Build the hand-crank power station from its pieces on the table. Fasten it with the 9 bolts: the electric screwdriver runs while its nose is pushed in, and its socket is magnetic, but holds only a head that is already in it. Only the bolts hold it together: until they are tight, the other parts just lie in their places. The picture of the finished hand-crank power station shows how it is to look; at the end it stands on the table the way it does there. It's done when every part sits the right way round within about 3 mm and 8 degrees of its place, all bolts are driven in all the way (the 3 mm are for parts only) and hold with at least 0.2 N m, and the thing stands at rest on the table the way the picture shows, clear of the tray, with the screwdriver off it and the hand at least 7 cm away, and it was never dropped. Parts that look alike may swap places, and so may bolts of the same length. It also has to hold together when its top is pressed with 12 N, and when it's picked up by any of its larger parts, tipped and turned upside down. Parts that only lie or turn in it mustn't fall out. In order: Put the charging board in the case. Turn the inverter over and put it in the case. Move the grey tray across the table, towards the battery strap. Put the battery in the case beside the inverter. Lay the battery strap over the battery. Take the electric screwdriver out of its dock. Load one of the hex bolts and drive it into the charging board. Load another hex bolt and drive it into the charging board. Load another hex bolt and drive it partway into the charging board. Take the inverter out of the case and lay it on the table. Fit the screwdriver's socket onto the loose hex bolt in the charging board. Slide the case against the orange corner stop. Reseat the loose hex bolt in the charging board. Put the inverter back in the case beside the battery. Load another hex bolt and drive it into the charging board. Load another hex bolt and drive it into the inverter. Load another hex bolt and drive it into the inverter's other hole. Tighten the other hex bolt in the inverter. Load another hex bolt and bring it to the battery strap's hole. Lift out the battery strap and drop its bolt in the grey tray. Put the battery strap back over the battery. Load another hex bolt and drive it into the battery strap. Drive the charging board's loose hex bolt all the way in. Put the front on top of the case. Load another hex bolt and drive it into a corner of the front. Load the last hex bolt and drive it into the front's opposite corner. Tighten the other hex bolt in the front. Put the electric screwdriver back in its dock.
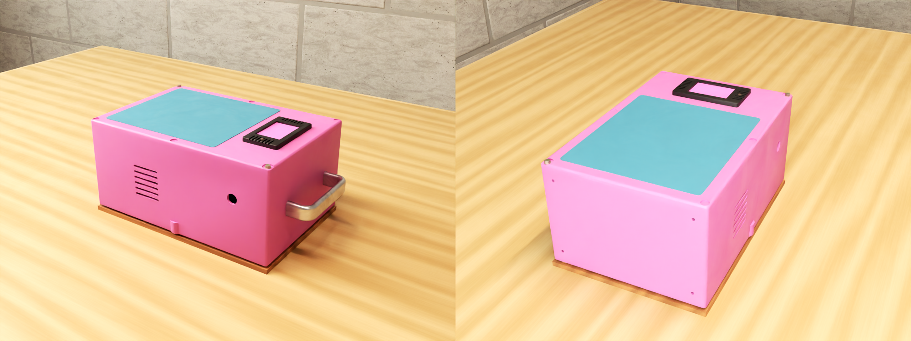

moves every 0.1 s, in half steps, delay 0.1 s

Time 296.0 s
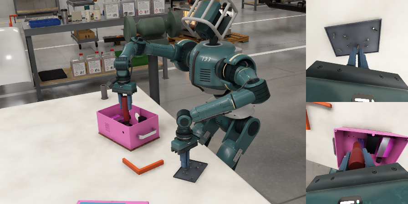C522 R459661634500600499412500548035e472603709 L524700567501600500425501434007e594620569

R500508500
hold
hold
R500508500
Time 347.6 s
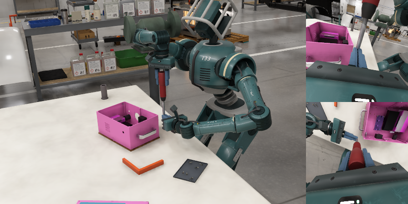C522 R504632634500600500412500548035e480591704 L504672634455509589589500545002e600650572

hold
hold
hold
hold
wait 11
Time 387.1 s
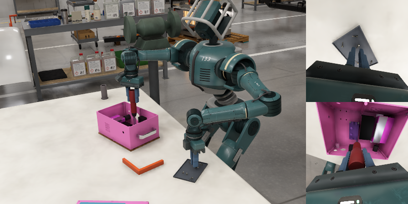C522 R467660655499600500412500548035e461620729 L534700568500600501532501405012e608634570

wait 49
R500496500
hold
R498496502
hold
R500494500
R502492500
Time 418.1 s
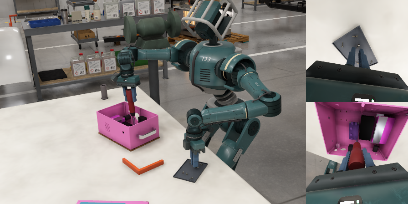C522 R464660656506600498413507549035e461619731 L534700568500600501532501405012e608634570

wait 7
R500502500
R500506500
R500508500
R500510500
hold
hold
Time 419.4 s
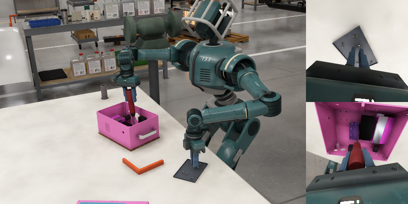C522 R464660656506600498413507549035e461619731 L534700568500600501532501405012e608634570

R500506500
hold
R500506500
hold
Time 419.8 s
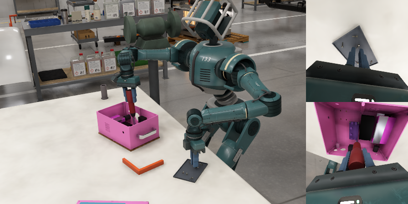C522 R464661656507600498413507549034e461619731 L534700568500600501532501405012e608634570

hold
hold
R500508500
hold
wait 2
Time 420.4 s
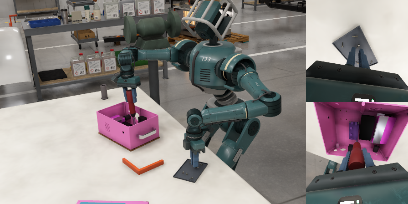C522 R464661656506600498413507548034e461620731 L534700568500600501532501405012e608634570

hold
hold
hold
hold
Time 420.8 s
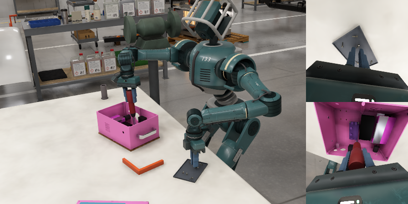C522 R464661656506600498413507548034e461620731 L534700568500600501532501405012e608634570

Re500518496
Le500500500
hold
hold
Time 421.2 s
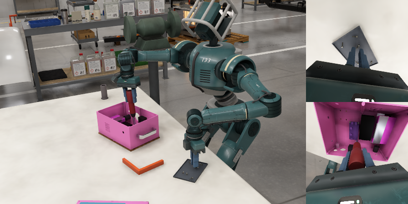C522 R464661656506600498413507548034e461621731 L534699568500600501532501405012e608635570

hold
R498508498
hold
hold
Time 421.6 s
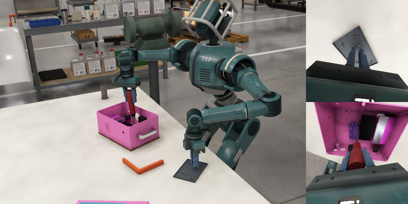C522 R464661656507600498413507548034e461621731 L534700568500600501532501405012e608634570

R500508500
hold
hold
hold
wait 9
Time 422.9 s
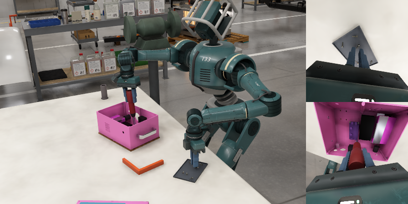C522 R464661656506600498413507548034e461621731 L534700568500600501532501405012e608634569

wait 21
R500508500500498500500
R500508500500484502500
R500508498498470502500
R498508500498464500500
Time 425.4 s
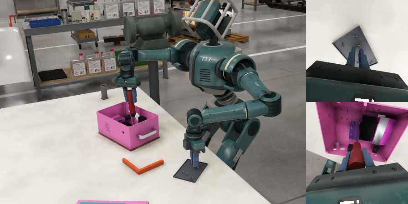C522 R464661656506600498409507542034e461621731 L534700568500600501532501405012e608634569

R498508500498462500500
R500508500496460502500
R500508500496460502500
R500506498498462500500
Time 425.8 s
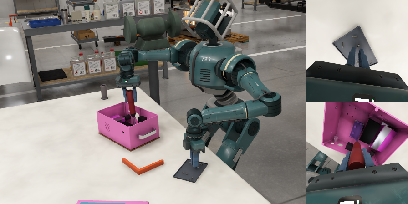C522 R465661656506600497401507515034e461621731 L534700568500600501532501405012e608634569

R500506498498462500500
R500506498496460502500
R500508500496460500500
R500508500496462500500
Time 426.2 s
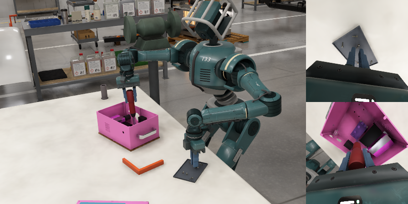C522 R465661656507600497401506487034e461622731 L534700568500600501532501405012e608634569

R500508500498464500500
R500506500498476500500
hold
hold
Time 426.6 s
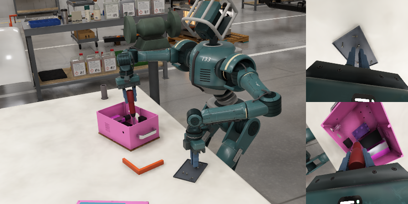C522 R464661656507600497406506468034e461622731 L534700568500600501532501405012e608634570

hold
hold
hold
hold
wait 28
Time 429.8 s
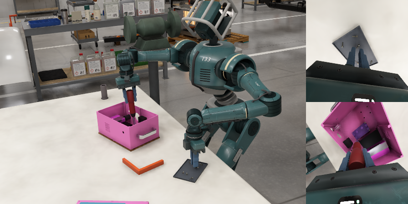C522 R464661656507600497406506467034e461622731 L534700568500600501532501405012e608634569

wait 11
R500508498500490500500
R500508498496450502500
R498506500494408502500
R498506500492388502500
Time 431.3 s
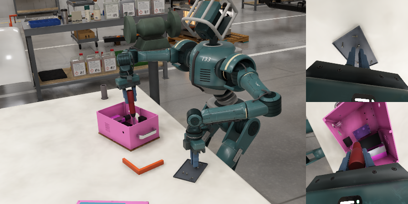C522 R464661656508600497416505446034e461622731 L534700568500600501532501405012e608634569

R498508498492384502500
R500508498492384502500
R500508498492384502500
R500508498492388502500
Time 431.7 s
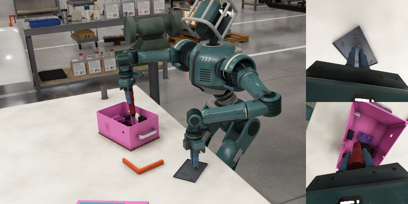C522 R464661656509600498486499401034e461624730 L534700568500600501532501405012e608634569

R500508498492390502500e500494500
R500508500492388502500e500486502
R500506500494398502500
R500508500496438502500
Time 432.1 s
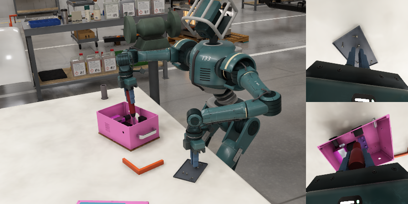C522 R464661656509600499562493422034e461622730 L534700568500600501532501405012e608634569

hold
R500508500500500500500
hold
hold
hold
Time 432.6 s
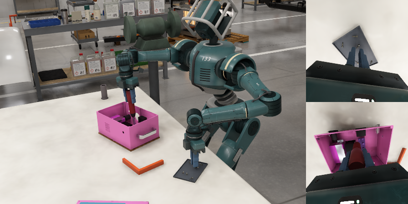C522 R464661656509600499575493434034e461622729 L534700568500600501532501405012e608634569

hold
hold
hold
hold
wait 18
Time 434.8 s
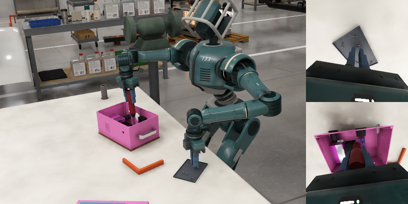C522 R464661656509600499575493434034e461622729 L534700568500600501532501405012e608634570

hold
hold
hold
hold
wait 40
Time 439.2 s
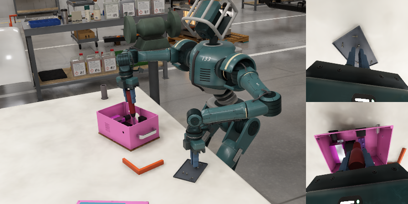C522 R464661656509600499575493434034e461622729 L534700568500600501532501405012e608634570

hold
hold
hold
hold
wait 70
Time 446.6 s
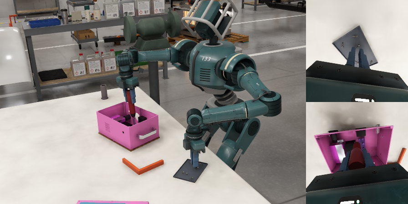C522 R464661656509600499575493434034e461622729 L534700568500600501532501405012e608634570

hold
hold
hold
hold
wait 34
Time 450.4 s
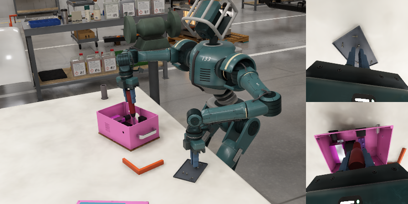C522 R464661656509600499575493434034e461622729 L534700568500600501532501405012e608634570

hold
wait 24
R500506500
R498502500
R496496500
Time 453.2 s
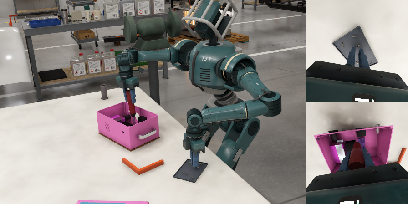C522 R464661656509600499575493434034e461622729 L534700568500600501532501405012e608634570

R498496500
hold
hold
hold
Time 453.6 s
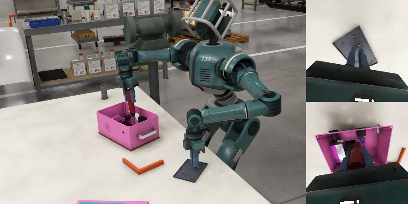C522 R464661656509600499575492434034e461622729 L534700568500600501532501405012e608634570

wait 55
R498498500
R498496500
R500494502
hold
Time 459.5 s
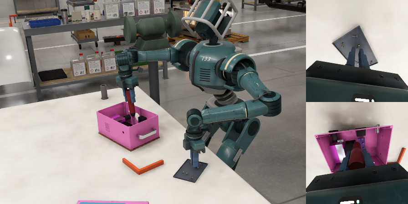C522 R463661656510600499575492434034e461622729 L534700568500600501532501405012e608634570

R500492502
R498490500
hold
R502496500
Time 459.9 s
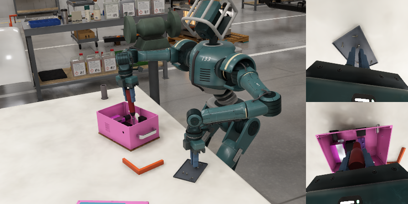C522 R463660656509600499575493434034e461621730 L534700568500600501532501405012e608634569

hold
R502494500
R500494500
R500494500
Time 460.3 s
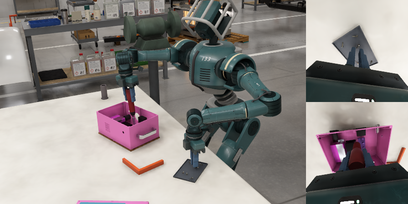C522 R464659656509600499575493434034e461621729 L534700568500600501532501405012e608634570

R500494500
hold
hold
R502498500
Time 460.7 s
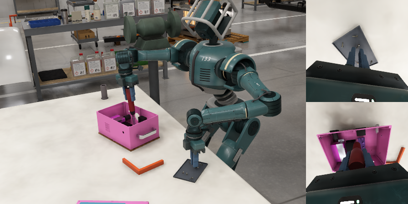C522 R464658656509600499575493434034e461621729 L534700568500600501532501405012e608634570

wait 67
R500496500
R500492500
R500486500500504500500
R502482498502516500500e502472502
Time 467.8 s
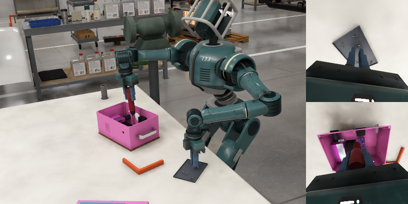C522 R464657656509600499575493434034e461620729 L534700568500600501532501405012e608634570

R504484498502532502500 Le500502500
R504486498502550504500e504474504
R506490500504564504500
R506488498504572504500
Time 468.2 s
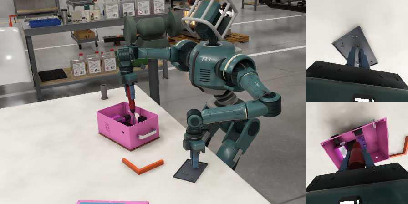C522 R464655656507600499553495415034e461616729 L534700568500600501532501405012e608635570

R508494498504574504500
R506496498504574504500
R504496500502576504500
R504496500502578502500
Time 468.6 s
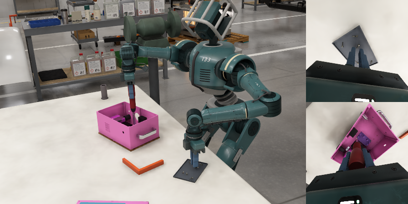C522 R466654656503600500502499400034e462613729 L534700568500600501532501405012e608635570

R502498500500578500500
R500498500500578500500
R500498500500576500500
R500498500500576500500e502486504
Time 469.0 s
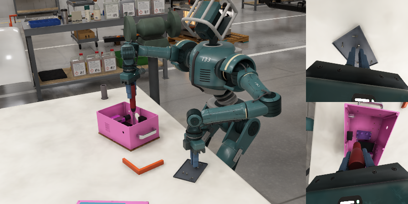C522 R466654655501600499448500415034e462612729 L534700568500600501532501405012e608635570

R500498500500578500500
R500496502500576500500
R500498502500576500500
R500498500500578500500
